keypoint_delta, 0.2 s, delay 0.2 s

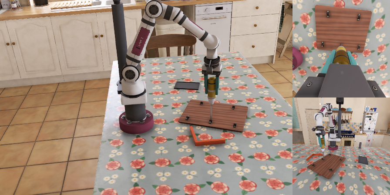R 262 648 1283, 4 100 8, 92 -1 -39, 36. Camera 819, -3 46 89, 100 7 0

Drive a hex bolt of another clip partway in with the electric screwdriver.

R502499503508500494490500502
